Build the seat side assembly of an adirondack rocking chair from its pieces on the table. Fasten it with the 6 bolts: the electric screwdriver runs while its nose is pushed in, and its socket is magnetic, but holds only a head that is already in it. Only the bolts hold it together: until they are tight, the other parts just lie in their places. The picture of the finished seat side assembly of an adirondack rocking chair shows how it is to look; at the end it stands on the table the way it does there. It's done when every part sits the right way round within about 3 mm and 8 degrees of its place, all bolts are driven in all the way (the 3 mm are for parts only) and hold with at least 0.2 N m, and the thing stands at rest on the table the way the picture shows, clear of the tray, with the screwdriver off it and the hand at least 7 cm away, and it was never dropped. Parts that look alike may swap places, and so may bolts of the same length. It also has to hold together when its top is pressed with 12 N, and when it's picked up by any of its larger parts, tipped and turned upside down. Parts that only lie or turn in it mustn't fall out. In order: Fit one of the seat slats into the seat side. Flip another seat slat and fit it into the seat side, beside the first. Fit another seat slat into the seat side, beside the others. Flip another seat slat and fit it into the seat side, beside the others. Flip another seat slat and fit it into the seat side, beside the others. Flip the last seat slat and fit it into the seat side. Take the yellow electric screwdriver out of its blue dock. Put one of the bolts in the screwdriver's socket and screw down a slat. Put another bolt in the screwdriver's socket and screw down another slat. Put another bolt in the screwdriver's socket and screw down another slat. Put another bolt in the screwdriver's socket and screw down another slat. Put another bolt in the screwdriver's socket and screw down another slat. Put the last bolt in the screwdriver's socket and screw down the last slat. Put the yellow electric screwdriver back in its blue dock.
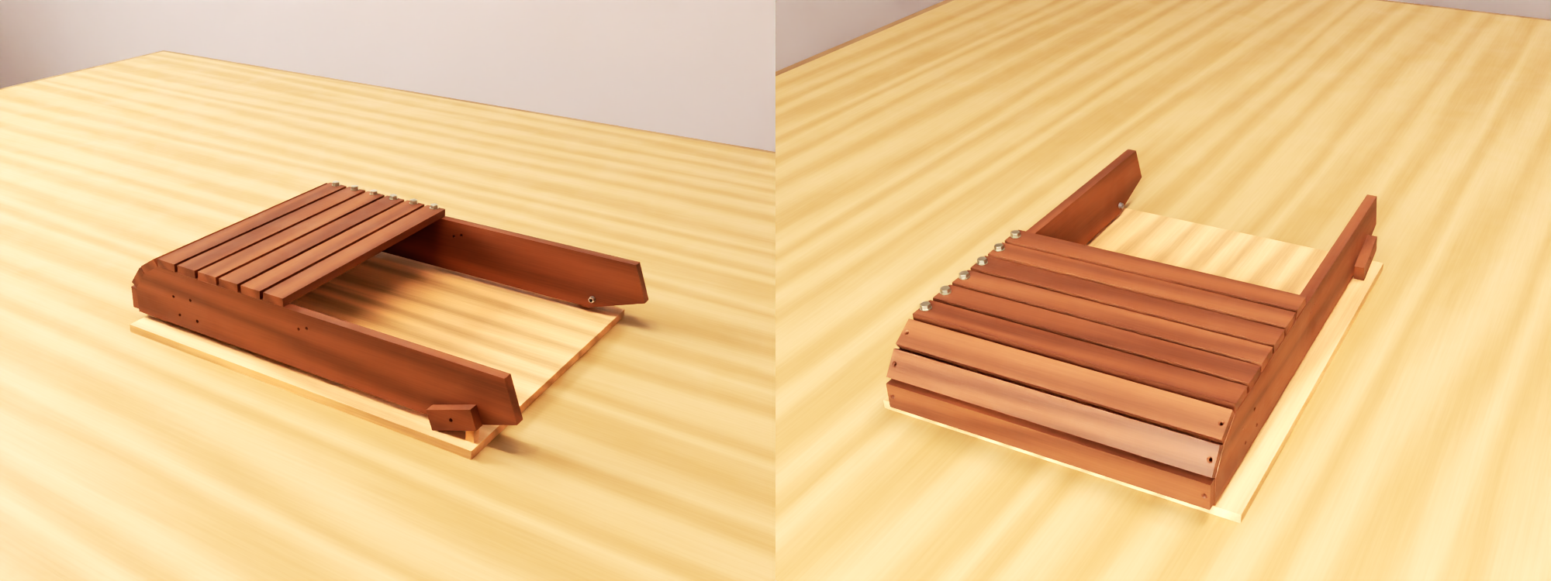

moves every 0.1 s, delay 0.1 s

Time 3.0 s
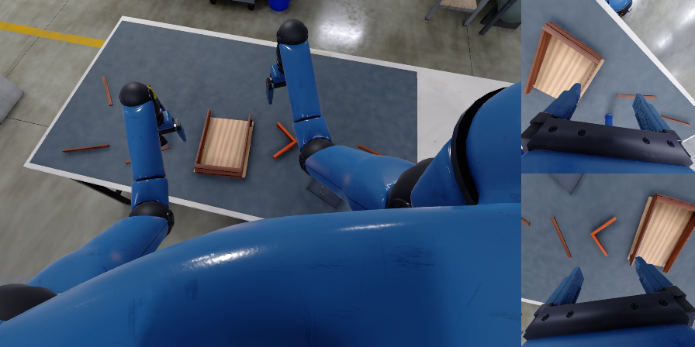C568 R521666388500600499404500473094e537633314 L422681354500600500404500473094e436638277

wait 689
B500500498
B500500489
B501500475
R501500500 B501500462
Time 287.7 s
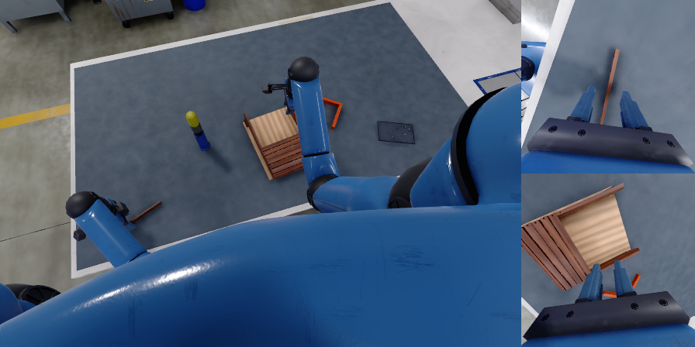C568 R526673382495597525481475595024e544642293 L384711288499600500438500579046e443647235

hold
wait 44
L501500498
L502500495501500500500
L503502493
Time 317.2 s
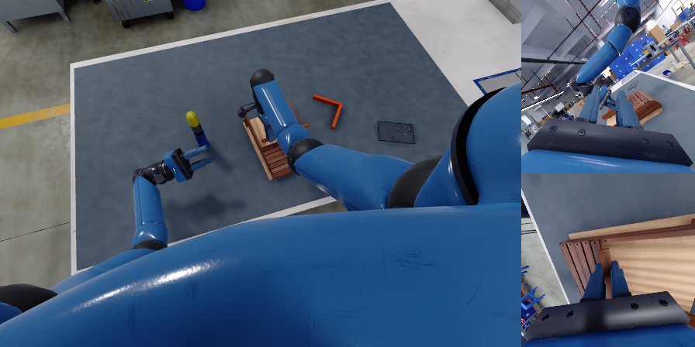C568 R512699366515593466463538585015e531630312 L461666334593475528537574444030e437644253

R496504497496500498500
R495504497496500498500
R496504498496500499500
R498503498497500499500
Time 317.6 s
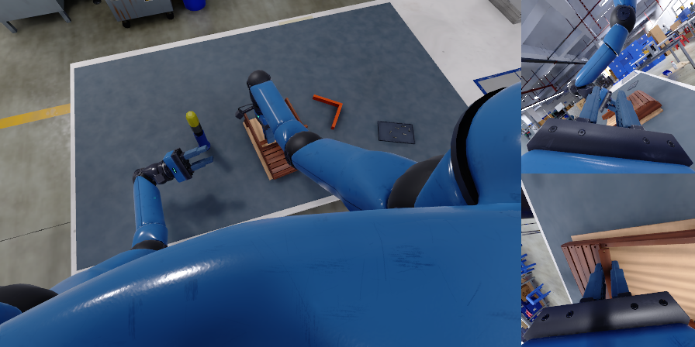C568 R510701364518590460465543583015e528626316 L461666334593475528537574444030e437644253

R499503499
R499503500
hold
R500501500
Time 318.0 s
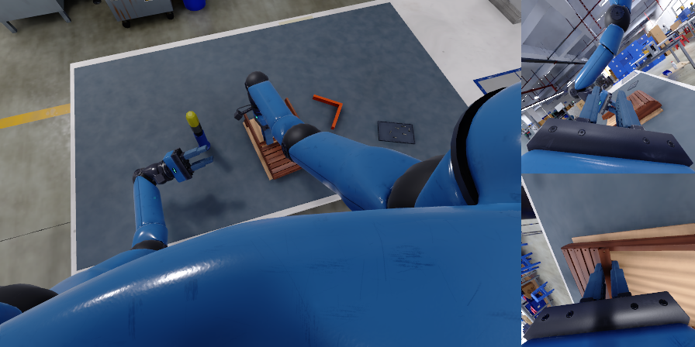C568 R509703364519589458465546582015e527624319 L462666334593475528537574444030e437644253

hold
R500500500500500500514
R500500500500500500509
hold
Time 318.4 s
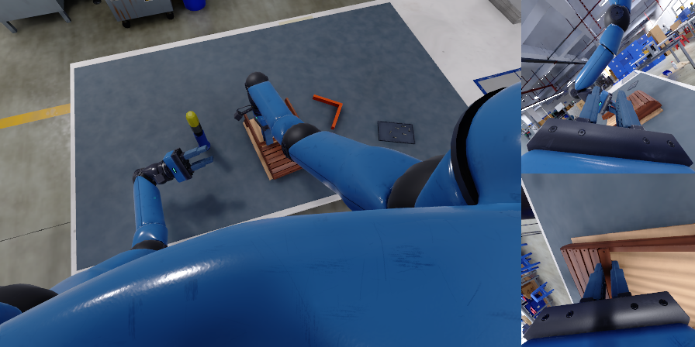C568 R509703364519589458465546582015e527624319 L461666334593475528537574444030e437644253

hold
hold
hold
hold
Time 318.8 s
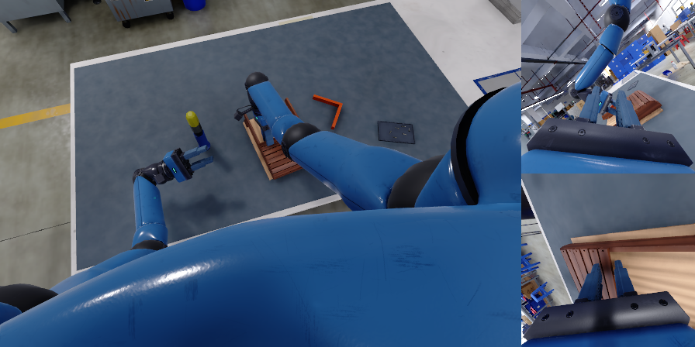C568 R509703364519589458465546582024e527624319 L461666334593475528537574444030e437644253

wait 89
R500499500 L500500500500501500536
R500497500 L499500498501501503500
R500494502 L498500496503502508500
R501489504502501501500 L497500493505505516500
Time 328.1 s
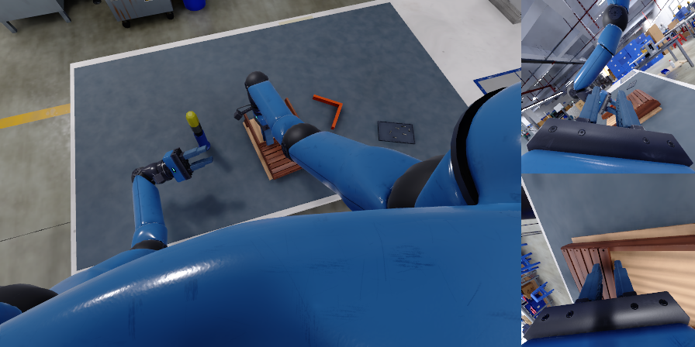C568 R509702364519589458465546582024e527624319 L461666333594478526533576444031e436644253

R502484507505501502500 L496500491507506523500
R507480510509503504500 L495500490509507527500
R512476513514504505500 L493500491510508530500
R517474515518506506500 L492501495511507532500
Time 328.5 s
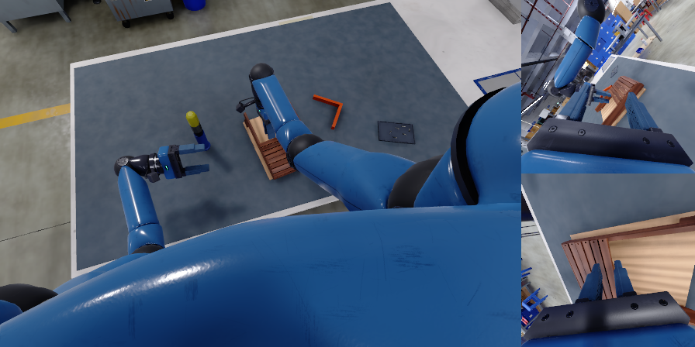C568 R511695368513594468466535587024e530628314 L459666329598511516498588453066e437645250

R519473516521507507500 L491500498513507532500
R520473517522507507500 L491499503514507531500
R520473517523506507500 L490499509514506531500
R519474516521506506500 L489499515515505531500
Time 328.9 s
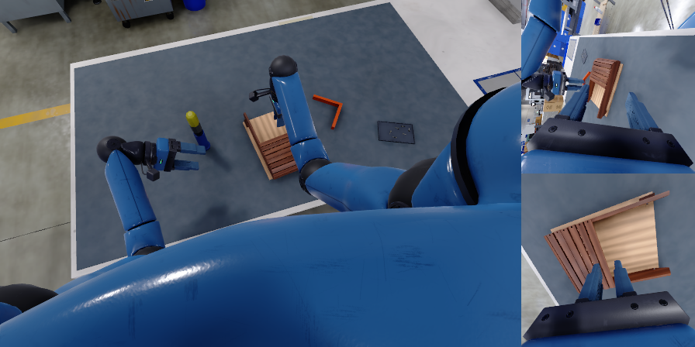C568 R519682376501600499473502596024e539637302 L455667330583554513450583473066e438645250

R517477514518505504500 L489498520516505531500
R512484510513504503500 L489498525516504531500
R507490506508503502500 L488497529516503531500
R504495503 L487495534516502530500
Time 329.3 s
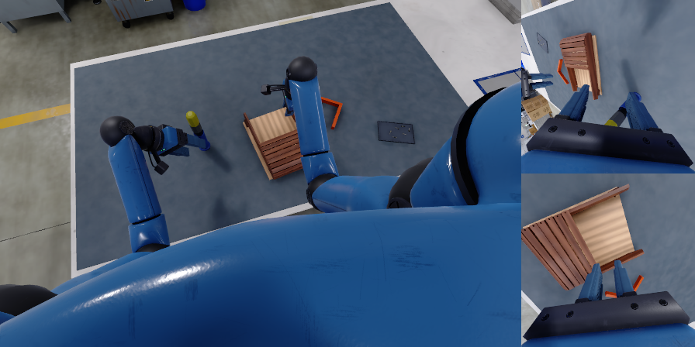C568 R525674381496598521480478596024e543641293 L450666338555580524419558492066e440645252

R501499501501500500500 L487494537516501529500
L488494536516501526500
L490495531514500523500
L492496523510499517500
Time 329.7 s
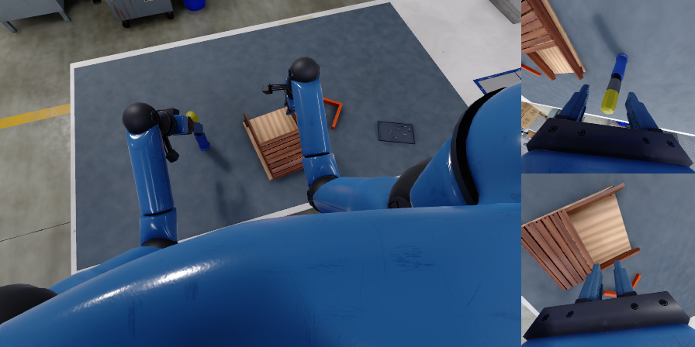C568 R526673381495597525481475595024e544642292 L444663355514588546401514505066e443644255

L495497514506499510500
L498499507
L499500502501500501500
hold
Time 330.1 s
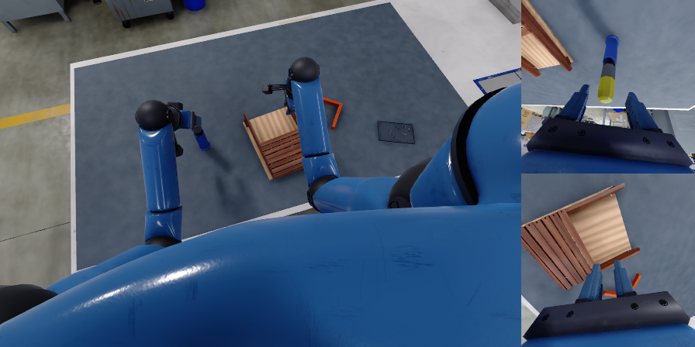C568 R526673381495597525481475595024e544642292 L442662361502585553400500504066e445644257

hold
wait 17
L500501501
L501504502
L502508505
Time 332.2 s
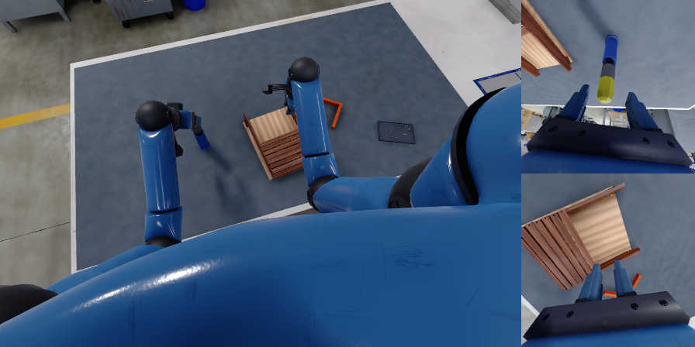C568 R526673381495597524481475595024e544642292 L442662361502585553400500505066e445644257

L503513508
L503516510
L502519511500499500500
L501519511
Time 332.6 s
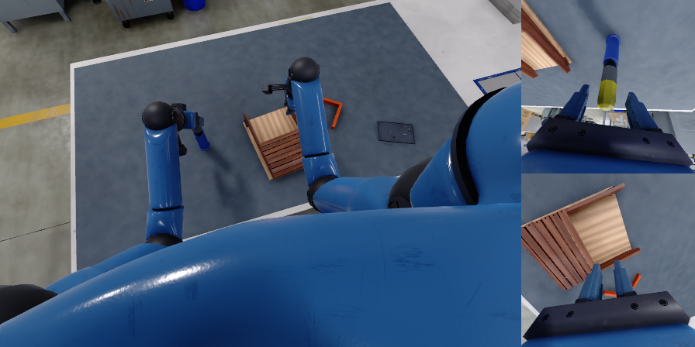C568 R526673381495597524481475595024e544642292 L443668364502585553400500504066e445643258

L501518511
L500516510
L500513508
L500509505
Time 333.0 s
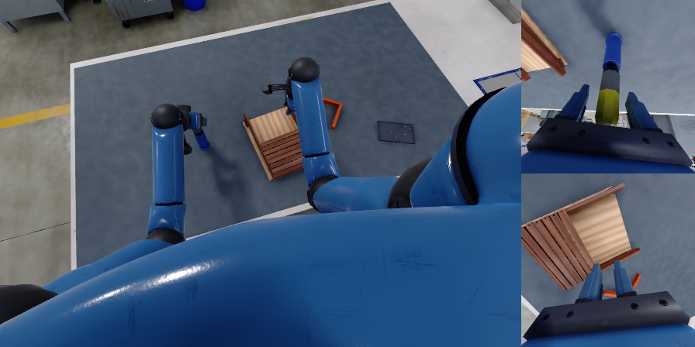C568 R526673381495597524481475595024e544642292 L444676369502585553400500504066e445642260

L501505503
hold
L500500500
L500500500500500500460
